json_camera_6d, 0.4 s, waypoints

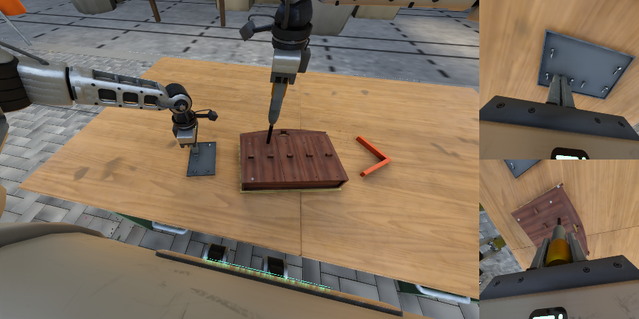R 93 -151 403, 1 57 82, 19 -80 56, 34. L -164 -39 590, 0 58 82, 9 81 -57, 2. Base. Head 11 55. Camera 1234, 0 -58 -82
{"right": {"position": [0.093, -0.151, 0.403], "rotation": [-0.981, -0.156, 0.118, 0.195, -0.804, 0.562], "gripper": 0.034}, "left": {"position": [-0.164, -0.039, 0.590], "rotation": [0.996, -0.069, 0.053, 0.087, 0.814, -0.574], "gripper": 0.002}, "base": [0.000, 0.000, 0.000], "head": [0.197, 0.956]}

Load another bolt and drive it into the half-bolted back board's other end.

{"right": {"position": [0.093, -0.151, 0.402], "rotation": [-0.981, -0.156, 0.116, 0.195, -0.802, 0.564], "gripper": 0.025}, "left": {"position": [-0.164, -0.039, 0.591], "rotation": [0.996, -0.069, 0.054, 0.087, 0.813, -0.575], "gripper": 0.000}, "base": [0.000, 0.000, 0.000], "head": [0.196, 0.956]}
